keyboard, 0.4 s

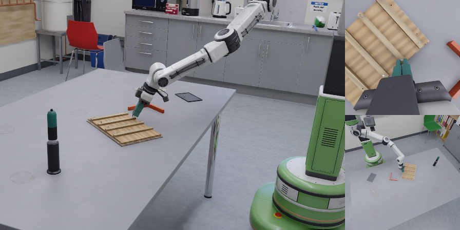R -127 635 1761, -42 90 5, -7 -9 99, 6. Base. Camera 682, 2 34 94, 100 -7 0

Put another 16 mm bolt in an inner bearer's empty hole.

> f2 x1
